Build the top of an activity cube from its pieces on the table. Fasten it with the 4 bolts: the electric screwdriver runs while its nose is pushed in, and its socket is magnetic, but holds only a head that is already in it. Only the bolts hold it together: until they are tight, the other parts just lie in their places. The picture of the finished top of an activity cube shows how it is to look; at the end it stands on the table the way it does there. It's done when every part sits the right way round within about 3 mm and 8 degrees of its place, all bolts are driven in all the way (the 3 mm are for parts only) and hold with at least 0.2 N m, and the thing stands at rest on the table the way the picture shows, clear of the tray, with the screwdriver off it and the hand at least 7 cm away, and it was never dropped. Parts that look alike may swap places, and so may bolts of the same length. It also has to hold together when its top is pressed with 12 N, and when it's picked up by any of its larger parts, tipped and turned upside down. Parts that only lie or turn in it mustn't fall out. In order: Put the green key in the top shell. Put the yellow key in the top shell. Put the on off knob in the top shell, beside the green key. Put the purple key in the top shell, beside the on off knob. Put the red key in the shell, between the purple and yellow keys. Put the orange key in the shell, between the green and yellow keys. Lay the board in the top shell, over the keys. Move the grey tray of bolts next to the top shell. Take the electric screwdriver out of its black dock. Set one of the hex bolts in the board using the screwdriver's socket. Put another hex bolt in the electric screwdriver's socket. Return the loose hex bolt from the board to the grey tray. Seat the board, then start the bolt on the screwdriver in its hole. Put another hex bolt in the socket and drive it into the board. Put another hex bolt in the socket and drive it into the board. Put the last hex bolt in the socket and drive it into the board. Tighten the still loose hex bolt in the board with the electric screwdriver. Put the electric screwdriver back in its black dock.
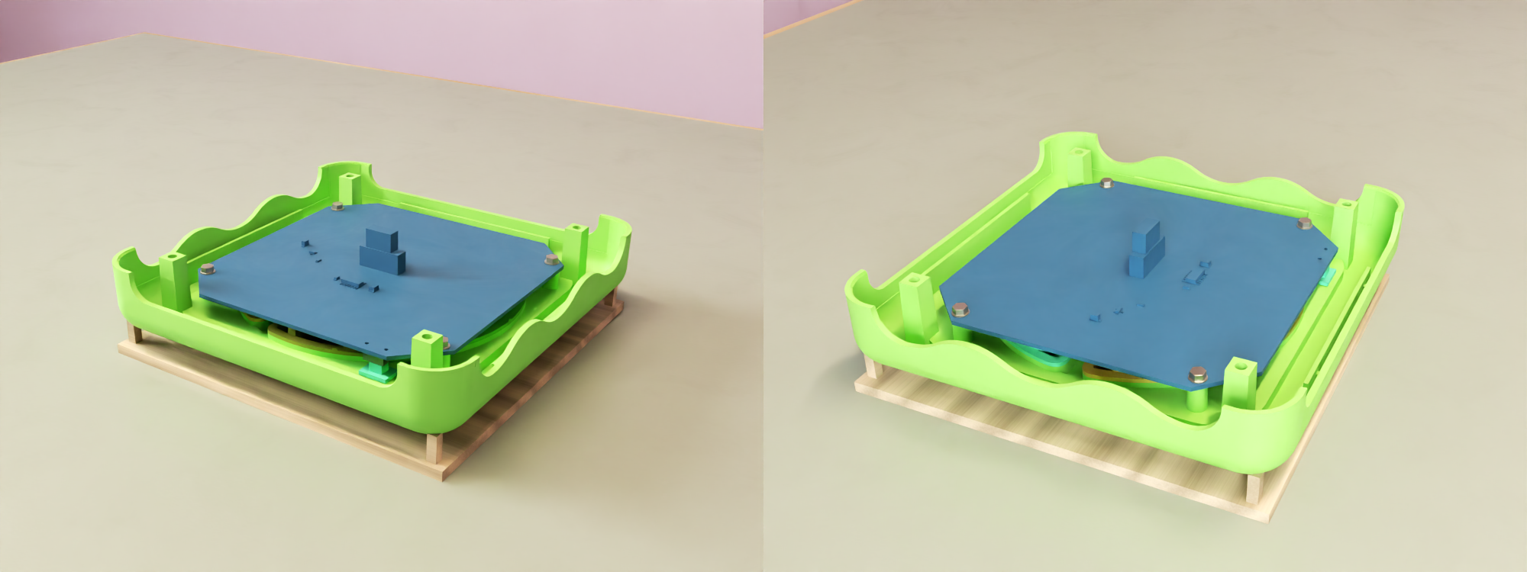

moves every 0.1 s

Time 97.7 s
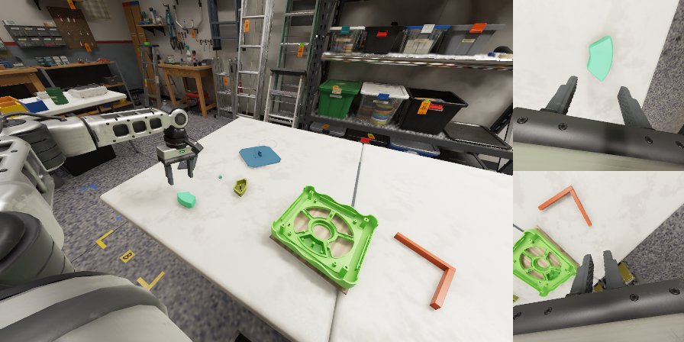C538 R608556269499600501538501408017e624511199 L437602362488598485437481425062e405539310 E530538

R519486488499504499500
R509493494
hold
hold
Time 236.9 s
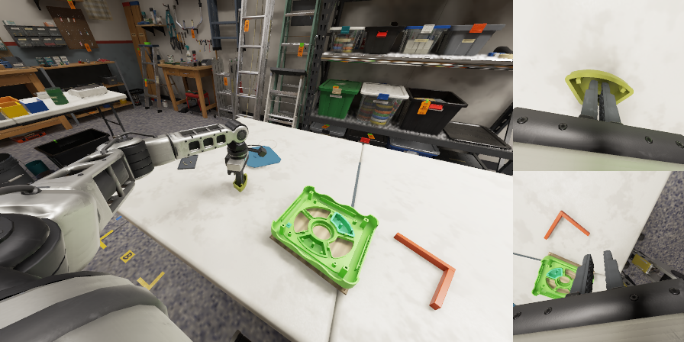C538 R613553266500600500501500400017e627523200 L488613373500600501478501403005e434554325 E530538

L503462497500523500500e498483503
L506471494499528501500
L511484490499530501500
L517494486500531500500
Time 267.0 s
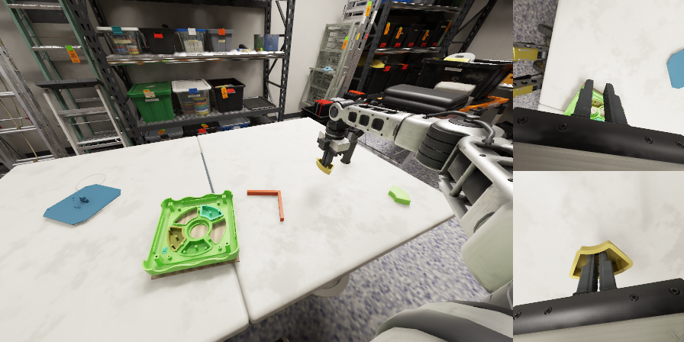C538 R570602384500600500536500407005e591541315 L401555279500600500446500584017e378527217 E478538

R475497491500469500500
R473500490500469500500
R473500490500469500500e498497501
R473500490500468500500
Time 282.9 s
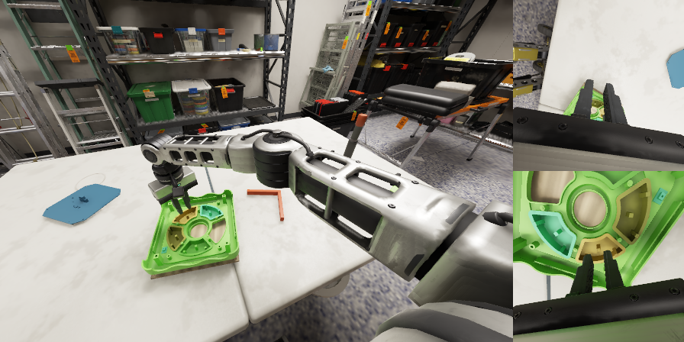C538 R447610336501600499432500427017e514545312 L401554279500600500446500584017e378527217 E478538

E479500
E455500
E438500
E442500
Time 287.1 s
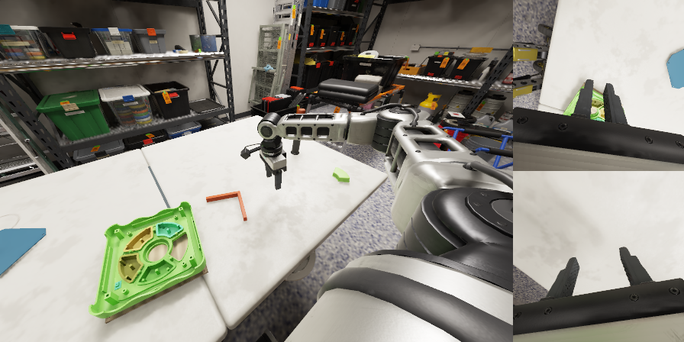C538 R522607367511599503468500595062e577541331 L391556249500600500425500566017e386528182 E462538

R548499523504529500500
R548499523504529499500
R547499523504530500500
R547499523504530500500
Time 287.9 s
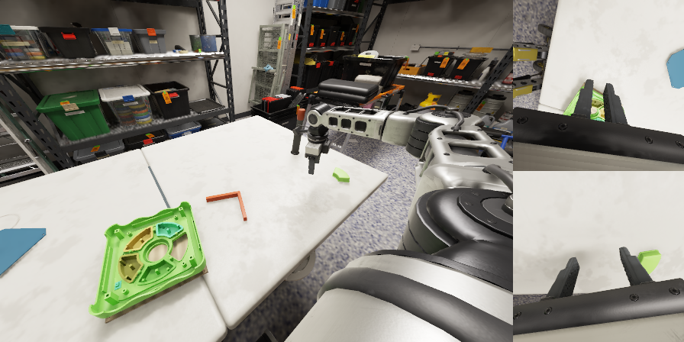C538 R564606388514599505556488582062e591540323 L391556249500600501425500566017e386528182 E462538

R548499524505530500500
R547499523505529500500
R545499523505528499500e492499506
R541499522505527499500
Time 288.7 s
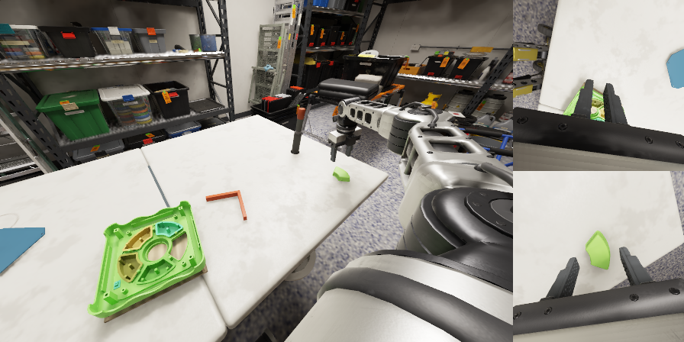C538 R593605402517598506593482531062e584540328 L391555249500600501425500566017e386527182 E462538

hold
hold
hold
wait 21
R502507497
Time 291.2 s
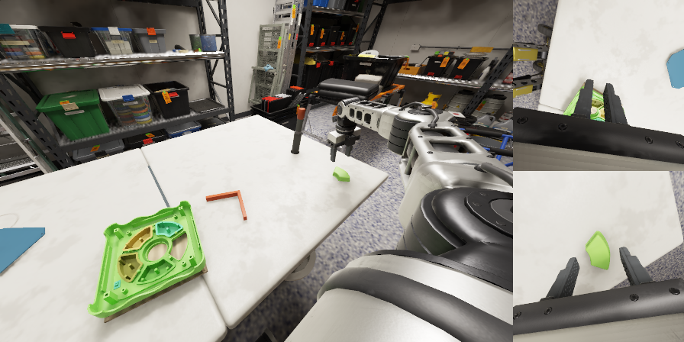C538 R593605402518598506593481531062e584540328 L391555249500600500425500566017e386528182 E462538

R504516493500499501500
R506524489500498501500
R507528487500498500500
R506526490
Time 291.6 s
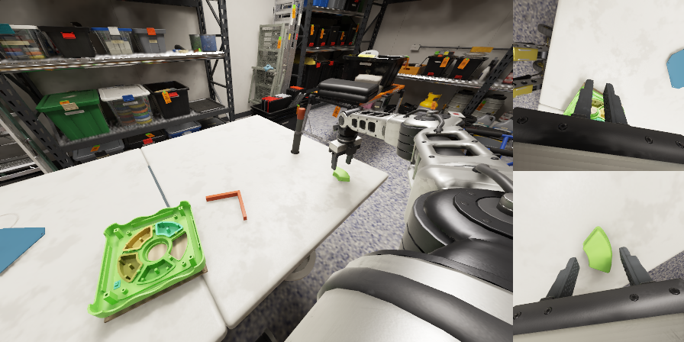C538 R595614398517598506593482533062e588542325 L391555249500600500425500566017e386528182 E462538

R504522495500499500500
R503517499
R503513500
R501508500
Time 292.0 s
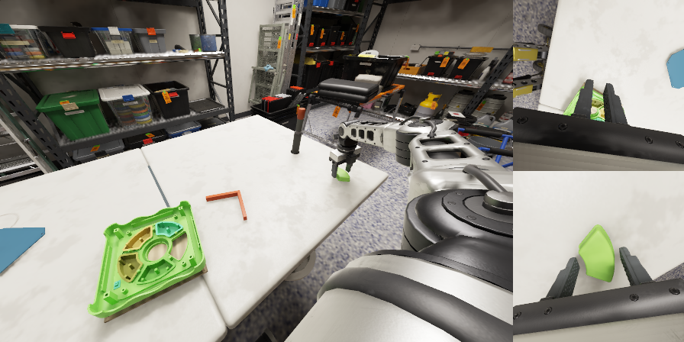C538 R597622397517598506592482534062e587545325 L391555249500600500425500566017e386528182 E462538

hold
R500500500
R500500500500500500468
hold
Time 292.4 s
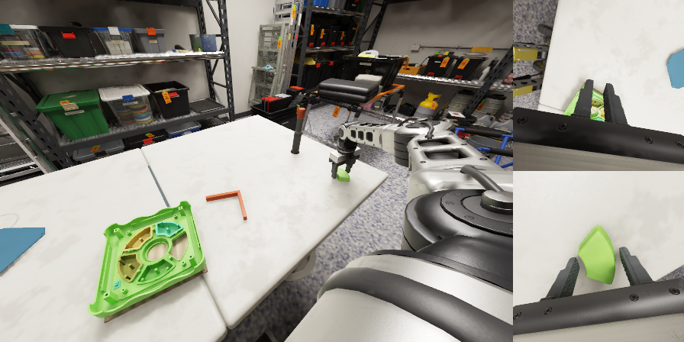C538 R597623397517598506592482534054e587545325 L391555249500600500425500566017e386528182 E462538

hold
hold
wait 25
R500493500 L503501505502502497500
R500482501 L509503512507504493500
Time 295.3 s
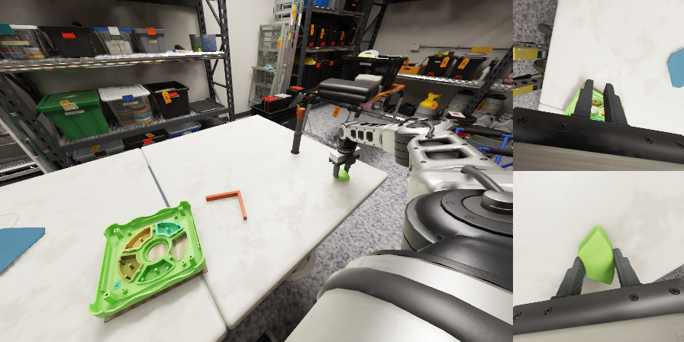C538 R597622397517598506592482534043e587545325 L391555250502600502426500567017e386528182 E462538

R500470500500502501500 L515506520513507488500
R499459499499504503500 L521508527518510484500
R492458494496509505500 L525508532521512482500
R478465486493514507500 L526507533523512480500
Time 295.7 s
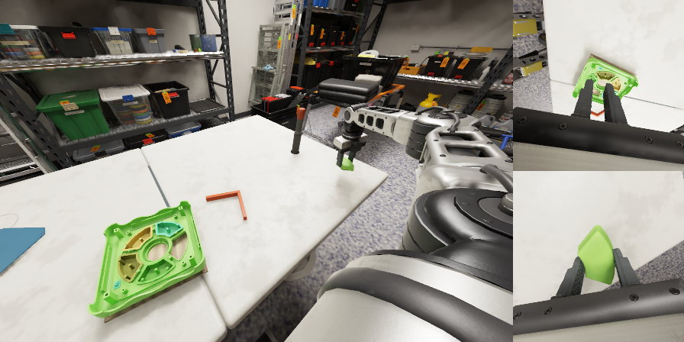C538 R595606396513599503595487528043e591540323 L400559261525594524436498577017e386532181 E462538

R465475479491518508500 L526507533524512480500
R456484475490519509500 L526506533525511481500
R452490473489520509500 L526506533525510482500
R452491472489520509500e503495498 L525505532526509483500
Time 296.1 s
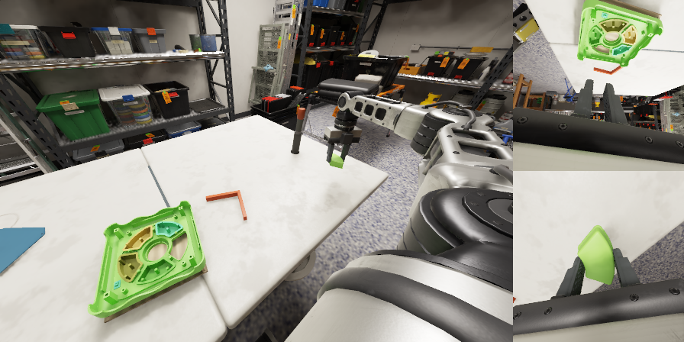C538 R578598386499599487600501500043e592538322 L411562276555569547448485584017e386540180 E462538

R452491472489519509500 L524504532528507483500
R451491472489519509500 L523504532528506484500
R450492472488519508500 L522504531528505484500
R451490472487519507500 L522503529527505485500
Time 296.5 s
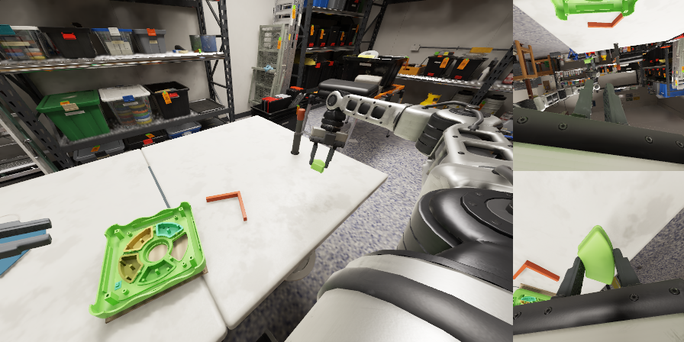C538 R557595374482595474595510471043e594538321 L422565290573530561450463578017e387554184 E462538

R452490472486519507500 L519503524523504487500e510545520
R452490473485518506500e499500501 L514502518518502490500e513542518
R452489473484517505500 L508501511512501494500
R452487473483516504500
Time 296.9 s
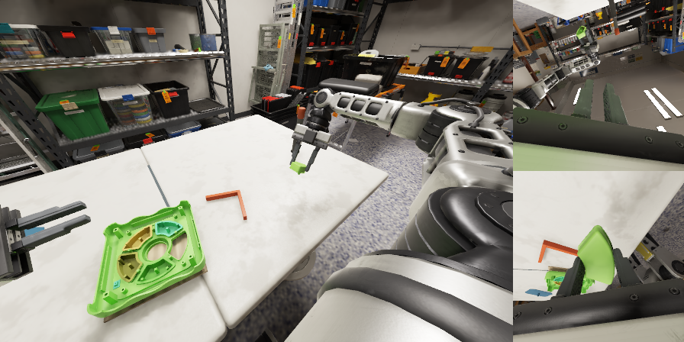C538 R536588361466586462583508445043e593537321 L428564298578501562446450568017e392569192 E462538

R452490472482516503500 L501500500501500499500
R451489472482516504500 L500500500
R451489472482515504500
R451489473482515503500
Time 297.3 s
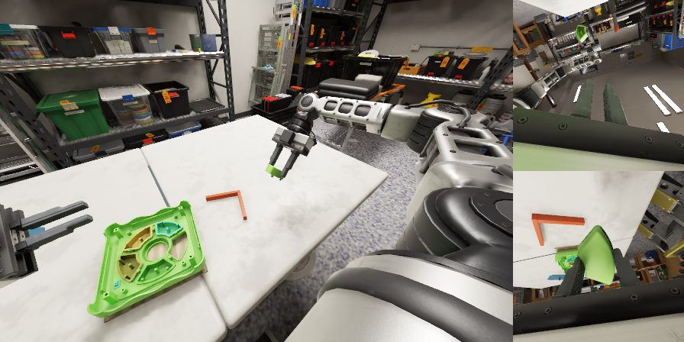C538 R515583349452572450568494427043e590538324 L428564298578499562446450568017e392569192 E462538

R452488474482515503500
R453488474481514503500
R454489474481513502500e489501508
R453489474480512501500
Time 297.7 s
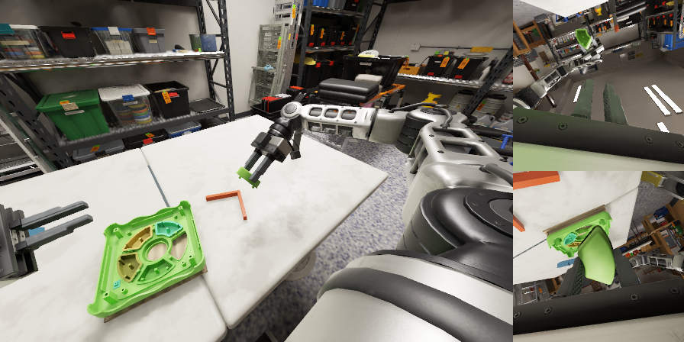C538 R495578337439556443552473419043e586539326 L428564298578499562446450568017e392569192 E462538

R453487474479510500500
R454488474478508500500
R454488474478507500500
R454487474478507500500e476520509
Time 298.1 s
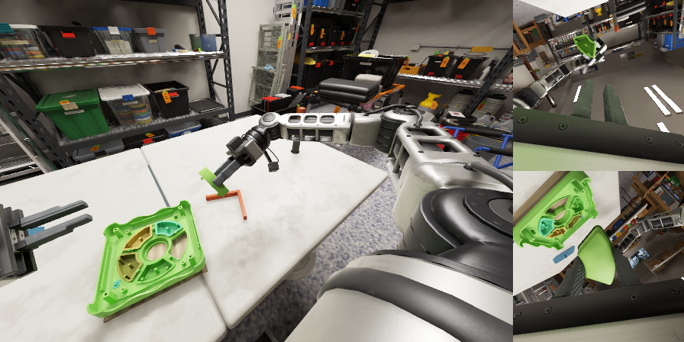C538 R474572326432536436541447426043e577542331 L428564298578499562446450568017e392569192 E462538

R454487475477507500500e475528506
R454488475477507500500e473532503
R454488476478507500500e472533501
R456489477479507500500e472534498
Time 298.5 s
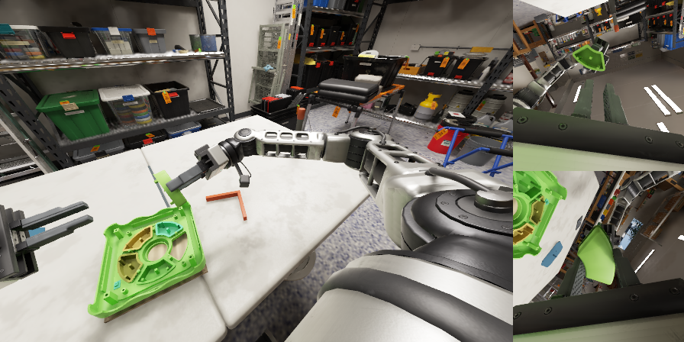C538 R454567314426515434534424444043e565555333 L428564298578499562446450568017e392569192 E462538

R462490481481506500500
R472492486486505500500e480521496
R482496492491503500500
hold
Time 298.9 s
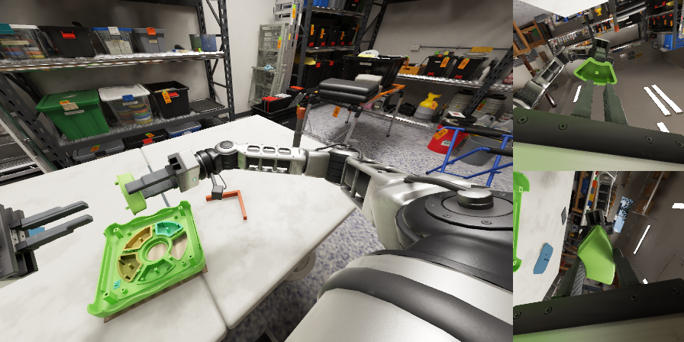C538 R442564307422501437531413460043e556565332 L428564298578499562446450568017e392569192 E462538

R499500500
hold
hold
hold
R500500500
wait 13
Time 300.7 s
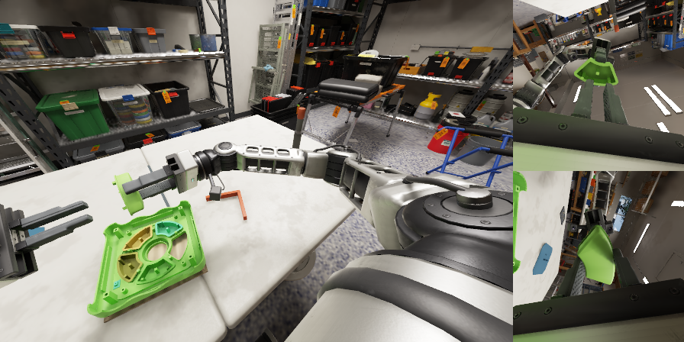C538 R441563307422500438531413461043e556565332 L428564298578499562446450568017e392569192 E462538

L504500503
L511500508499501501500e504508509
L518500512
L521500515
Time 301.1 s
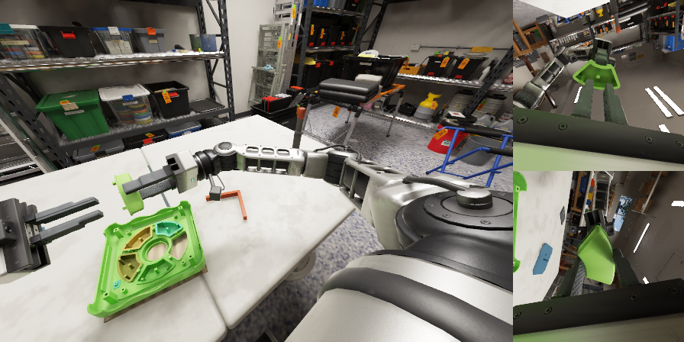C538 R441564307422500438531413461043e556565332 L433564301579501561447450569017e394572196 E462538

L520500515500500501500
L517500513
L514500511
L511500508
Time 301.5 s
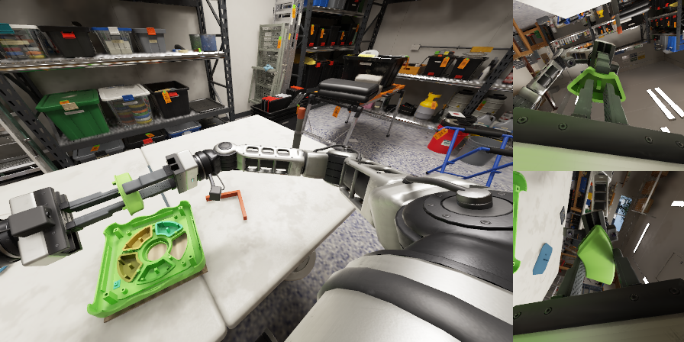C538 R441563307422500438531413461043e556565332 L440564307579501561448450569017e395573202 E462538

L507500505
L503500502
hold
hold
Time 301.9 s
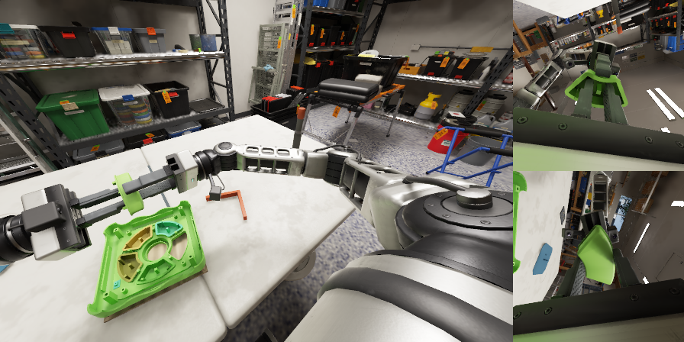C538 R441563307422500438531413461043e556565332 L442564309579501561448450569017e395574203 E462538

L500500500499500500483
hold
hold
hold
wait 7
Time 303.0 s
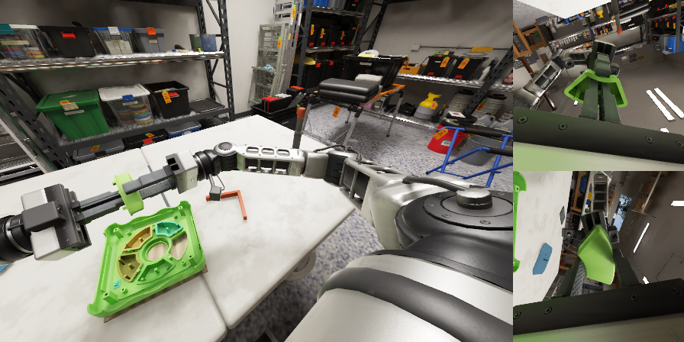C538 R441564307422500438531413461043e556565332 L442564309579502562447450569005e395574203 E462538

R500500500500500500519
hold
hold
hold
R502500501
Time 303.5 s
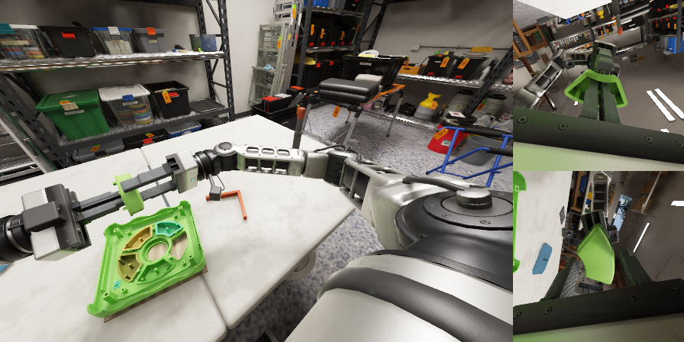C538 R441563307422500438531413461062e556565332 L442564309579502561448450569005e395573203 E462538

R507500506
R513500511
R517500514
R518500514
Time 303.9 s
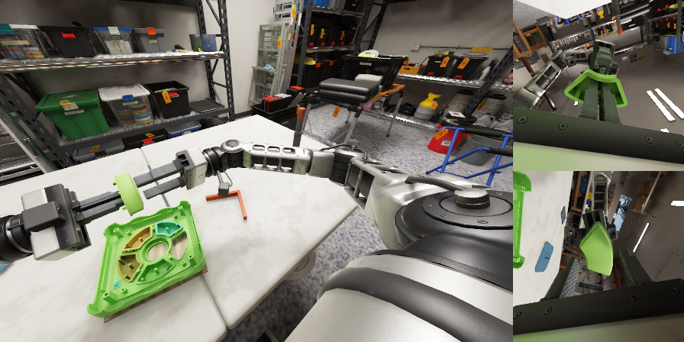C538 R446563312422500438531413461062e560564331 L442564309579502561448450569005e395573203 E462538

R515500512
R510500508
R505500503
hold
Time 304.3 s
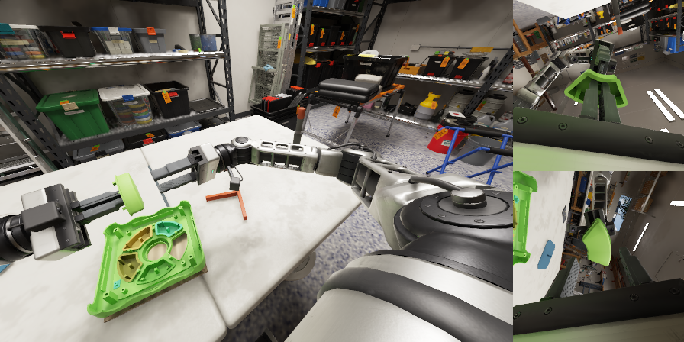C538 R451563315422500438531413461062e564563331 L442564309579502561448450569005e395573203 E462538

hold
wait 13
E504500
E523500
E554500
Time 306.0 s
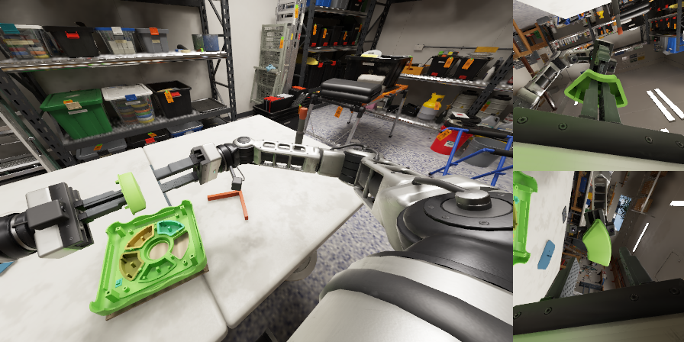C538 R453563316420500440530413460062e566564329 L444564310581502559449450570005e395573206 E463538

E587500
E610500
E617500
E605500
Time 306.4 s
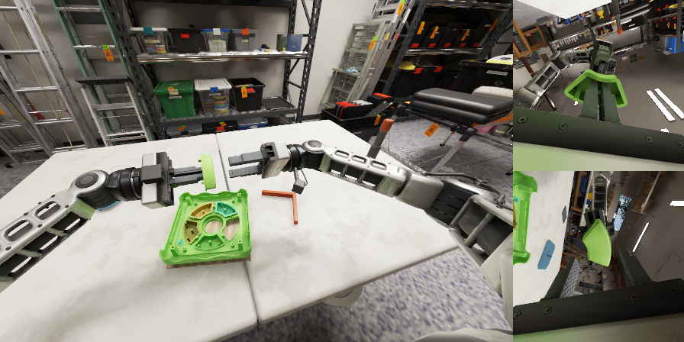C538 R494563329402500478511413451062e603563295 L483564327598502521483450585005e396573253 E488538

E577500
hold
hold
hold
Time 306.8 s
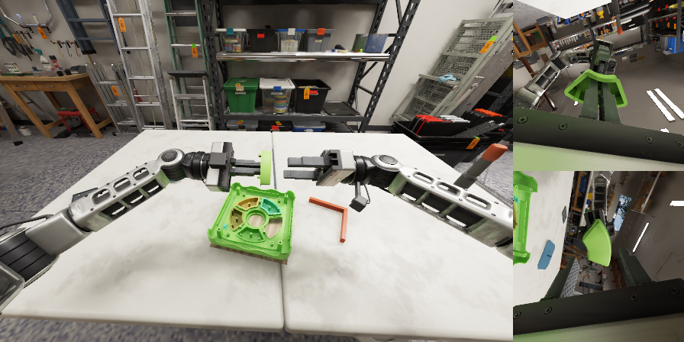C538 R521563329400500504498413450062e617563267 L510564329600502495505450587005e406573280 E503538

hold
hold
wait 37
R505500499502499496500 L502505500501500504500
R512499496505498490500 L504511500501500511500
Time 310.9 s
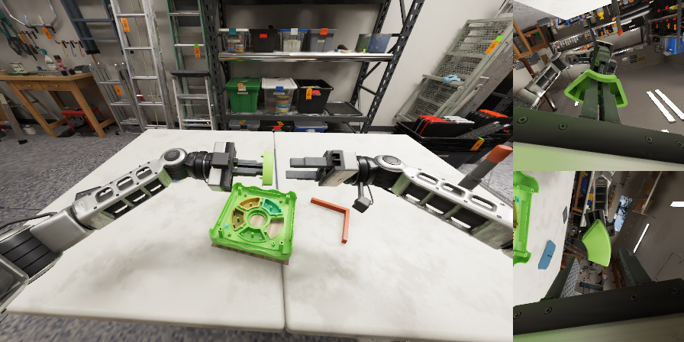C538 R523564328400502504496414449062e618563266 L511565329600504494507450586005e406573281 E503538

R520498493508497483500 L506518499501500519500
R526498491510495478500 L507525498501500525500
R531498490511494475500 L507528499501500528500e502464520
R533497489512494474500 L507529499501499529500
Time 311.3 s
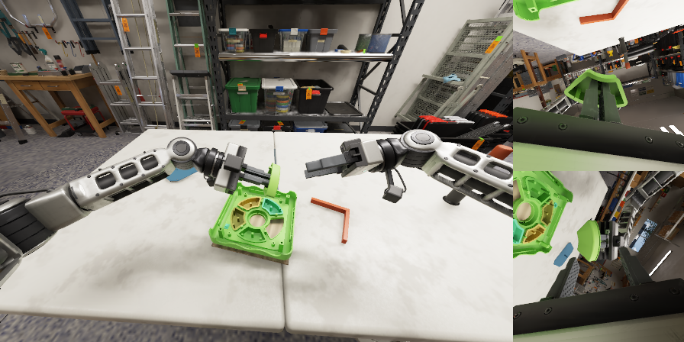C538 R534563325405532500475427436062e623551263 L514575329592538494524454586005e406561288 E503538

R535497489512494474500 L506529499501499530500
R535497490511493473500 L505528499501500530500
R535496490510491473500 L504527500502500530500
R535495490509490474500 L504527499502499530500e534471521
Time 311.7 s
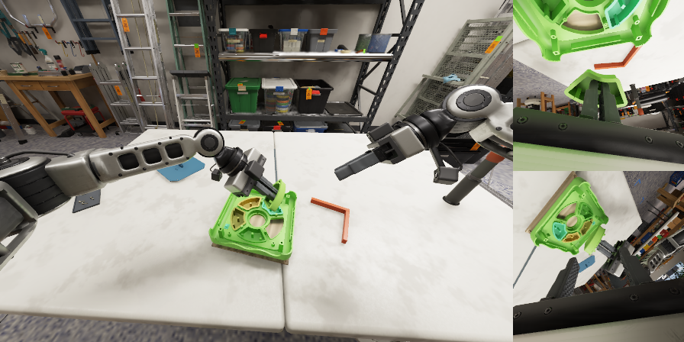C538 R549561320426567500458454422062e626541260 L517588329566575496542468585005e416548298 E503538

R536494489508489474500 L503527499502499530500
R537495489507487474500 L503526499502499530500
R537495490506486474500 L502525500502499530500
R537494490504486474500 L502524500502499529500
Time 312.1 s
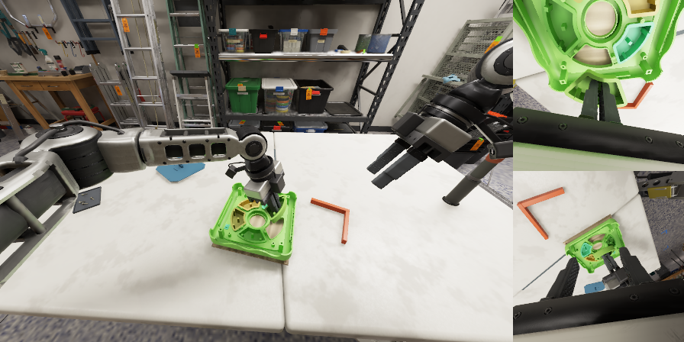C538 R566559316458591499460480410062e627535260 L518600328526596499551487585005e435539306 E503538

R536493490504486474500 L500525499501500524500
R534493491504487475500e499487501 L499527499501500516500e533502501
R527494493502489480500e500486498 L498525500501500508500
R520496494501492485500 L499521499500500503500
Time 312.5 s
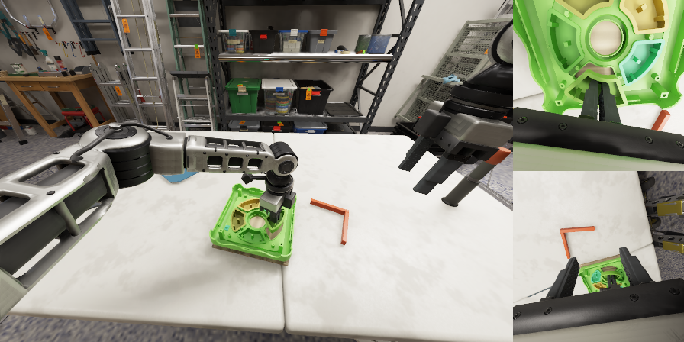C538 R580557312492600499474497404062e626530260 L517612328500600501552499585005e450541307 E503538

R512497496501495491500e500493497 L500514499
Le501500500
hold
hold
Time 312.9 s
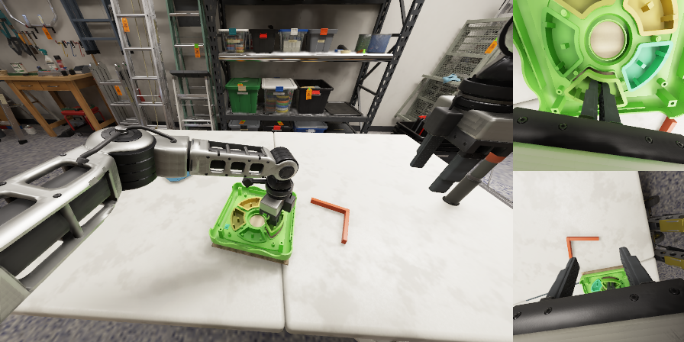C538 R584555311500600500478500402062e626527259 L517614328499600500552500585005e451541307 E503538

hold
hold
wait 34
L500502500
L501505500
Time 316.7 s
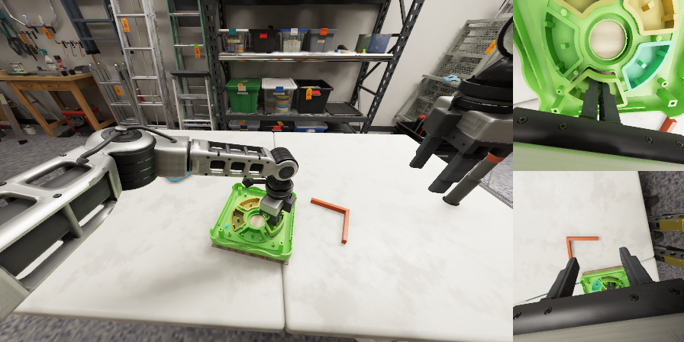C538 R583555311500600500478500402062e626527259 L517614328500600500552500585005e451542307 E503538

L501506500
L500505500501500499500
L500505500
L500506500
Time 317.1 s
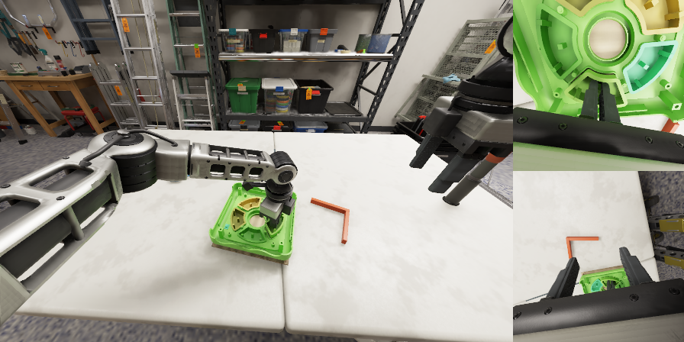C538 R583555311500600500478500402062e626527259 L518617328500600501552499585005e451543307 E503538

L500506500
L500506499
L500506500
L500505500
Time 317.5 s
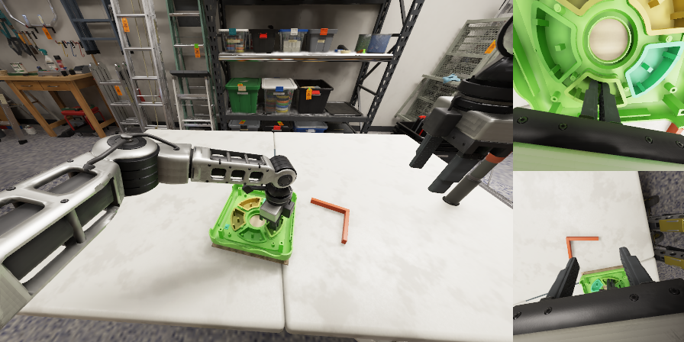C538 R583555311500600500478500402062e626527259 L518620328500600501552499585005e452545306 E503538

L500505500
L500505500
hold
hold
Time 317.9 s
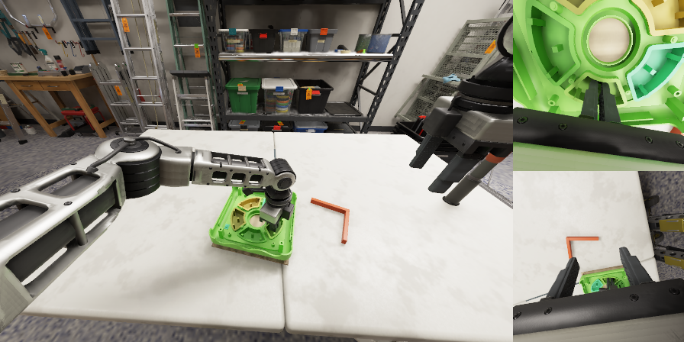C538 R583555311500600500478500402062e626527259 L518622328500600501552499585005e452546306 E503538

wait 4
L500500500500500500514
L500500500500500500512
hold
hold
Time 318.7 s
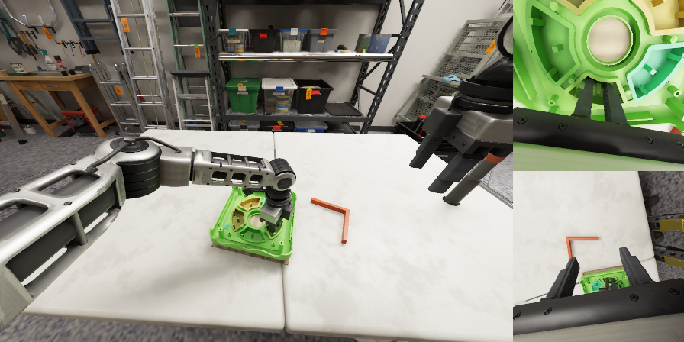C538 R583555311500600500478500402062e626527259 L518622328500600501552499585017e452546306 E503538

L500498500
L500489500
L500479500
L500475500
